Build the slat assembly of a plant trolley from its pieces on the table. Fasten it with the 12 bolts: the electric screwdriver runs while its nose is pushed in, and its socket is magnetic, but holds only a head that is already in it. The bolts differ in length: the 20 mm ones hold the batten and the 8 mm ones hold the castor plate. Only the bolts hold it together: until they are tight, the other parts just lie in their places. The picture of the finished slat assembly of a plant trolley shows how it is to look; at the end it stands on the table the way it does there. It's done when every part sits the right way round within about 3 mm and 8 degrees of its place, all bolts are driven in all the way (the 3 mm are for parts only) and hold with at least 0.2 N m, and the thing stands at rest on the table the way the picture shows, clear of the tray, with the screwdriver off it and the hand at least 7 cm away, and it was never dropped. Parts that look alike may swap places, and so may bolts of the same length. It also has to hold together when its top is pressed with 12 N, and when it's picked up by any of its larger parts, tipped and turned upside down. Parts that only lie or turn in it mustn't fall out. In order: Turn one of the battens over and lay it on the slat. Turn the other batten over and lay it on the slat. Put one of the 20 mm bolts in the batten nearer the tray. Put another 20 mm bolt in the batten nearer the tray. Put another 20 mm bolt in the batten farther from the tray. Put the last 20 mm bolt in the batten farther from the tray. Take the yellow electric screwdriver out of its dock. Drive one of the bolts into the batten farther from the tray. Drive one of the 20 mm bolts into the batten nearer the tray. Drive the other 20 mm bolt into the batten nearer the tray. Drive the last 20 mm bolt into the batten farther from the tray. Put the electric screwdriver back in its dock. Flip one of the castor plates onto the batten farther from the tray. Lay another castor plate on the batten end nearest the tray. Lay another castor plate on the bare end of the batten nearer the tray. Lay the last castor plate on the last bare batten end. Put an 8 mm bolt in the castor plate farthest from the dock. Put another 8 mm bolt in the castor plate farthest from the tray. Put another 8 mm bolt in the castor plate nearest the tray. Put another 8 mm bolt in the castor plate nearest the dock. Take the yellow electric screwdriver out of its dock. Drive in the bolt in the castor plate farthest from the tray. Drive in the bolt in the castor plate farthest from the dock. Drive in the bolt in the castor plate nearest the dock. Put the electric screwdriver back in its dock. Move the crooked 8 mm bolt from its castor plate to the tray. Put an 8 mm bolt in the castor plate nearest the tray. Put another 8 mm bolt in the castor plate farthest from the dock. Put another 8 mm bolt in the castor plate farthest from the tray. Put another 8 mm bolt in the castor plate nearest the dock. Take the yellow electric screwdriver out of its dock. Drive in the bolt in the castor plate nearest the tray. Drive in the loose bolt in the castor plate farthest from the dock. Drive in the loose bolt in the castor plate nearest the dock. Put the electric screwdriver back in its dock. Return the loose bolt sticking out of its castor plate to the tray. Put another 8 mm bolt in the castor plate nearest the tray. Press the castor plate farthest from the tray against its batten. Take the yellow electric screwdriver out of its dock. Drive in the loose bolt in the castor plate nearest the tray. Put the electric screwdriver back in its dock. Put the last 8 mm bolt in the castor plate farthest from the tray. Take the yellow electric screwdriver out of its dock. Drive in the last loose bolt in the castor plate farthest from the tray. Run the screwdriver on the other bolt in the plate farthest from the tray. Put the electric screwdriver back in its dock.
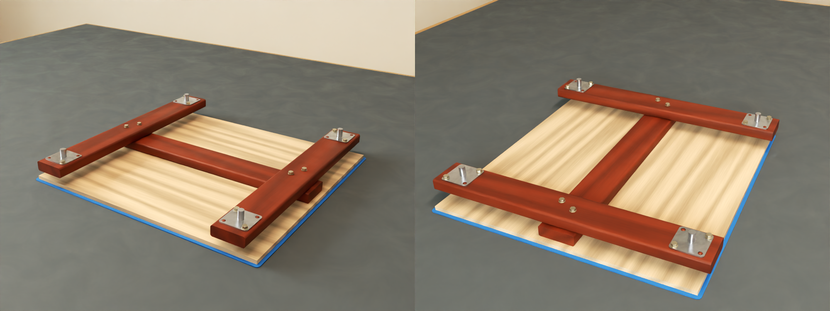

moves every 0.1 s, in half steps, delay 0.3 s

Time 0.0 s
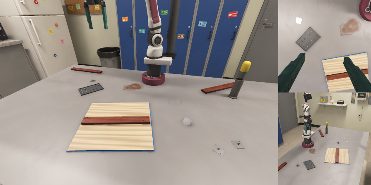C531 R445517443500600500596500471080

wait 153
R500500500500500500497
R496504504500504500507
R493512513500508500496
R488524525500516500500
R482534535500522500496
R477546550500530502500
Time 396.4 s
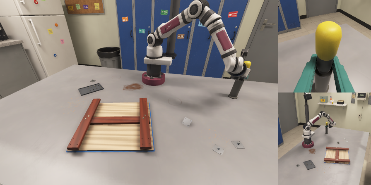C531 R640577413569548554562501421037

R494498496
R487496489
R476494478
R468492470
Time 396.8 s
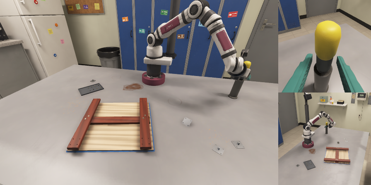C531 R640577413569548554562501421050

R462490469
R460488471
R468490478
R479494487
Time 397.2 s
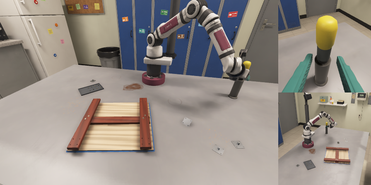C531 R633575407569548554561501421050

R490498495
R496500498
hold
hold
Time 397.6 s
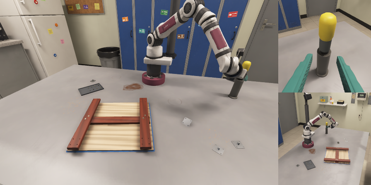C531 R628574404569548554562501421050

R500500500
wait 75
R496500496498500500504
R487502493496498502500
R477504486494498506500
R464508478491498513500
R450512471485498517500
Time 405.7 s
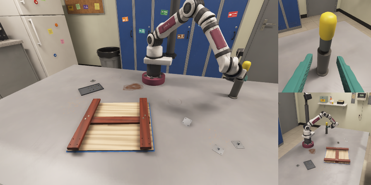C531 R627574404569549554562500421054

R431516459481498521500
R418518449480498523500
R410518444478496528505
R406518444476496528500
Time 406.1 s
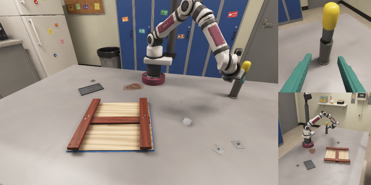C531 R618576398563559550563500422054

R404522442474496530500
R406524442476496530497
R406528442476498530500
R406530444476498530500
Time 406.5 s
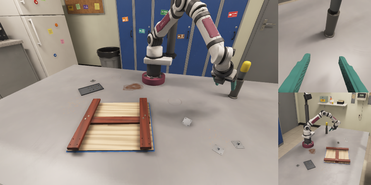C531 R599579387549577540564499423059

R406526444476496530500
R408524446476496528500
R410524446476498528500
R418526449478498526500
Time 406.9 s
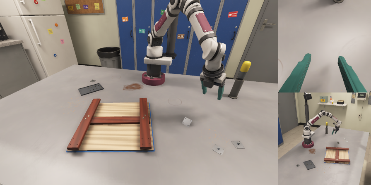C531 R581585376534590529566500424056

R431532455481498521500
R445536464485496517500
R460534475489498513500
R477528486493500509500
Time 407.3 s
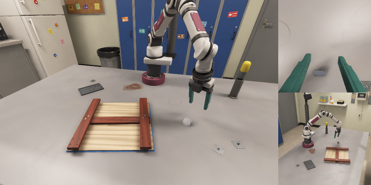C531 R560590364514598513567500426056

R489520493
R498512496
R500506498
R500504500
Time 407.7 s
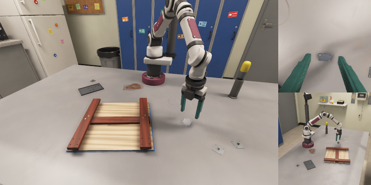C531 R553597359507600506568500427056

hold
hold
hold
hold
